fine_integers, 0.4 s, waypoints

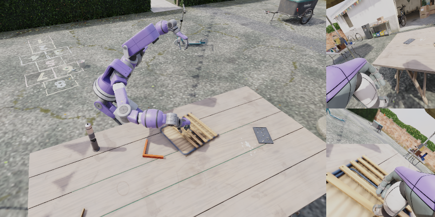R 587 -342 61, 7 9 -99, 57 82 11, 24, tips 15 27 124, 24 66 125, 7 67 125, -10 40 66. L 430 390 312, 7 -23 -97, -99 8 -9, 24, tips 15 -27 124, 24 -66 125, 7 -67 125, -10 -40 66. Base. Camera 715 -1304 1063, -20 74 -64, 97 26 -1
58696,-34156,6069,9294,29576,1572,2402,1533,2733,12406,2372,6610,12486,657,6658,12491,-1002,3992,6591,43017,39048,31214,20395,-22242,3366,2419,1491,-2729,12379,2394,-6611,12494,657,-6685,12511,-984,-4018,6556,0,0,0

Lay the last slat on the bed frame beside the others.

58680,-34241,6351,9299,29583,1572,2413,1547,2705,12408,2370,6621,12484,654,6675,12489,-1004,3991,6602,43027,39025,31214,20398,-22242,3367,2379,1500,-2712,12382,2393,-6613,12492,656,-6687,12507,-986,-4017,6564,-16,-15,-1
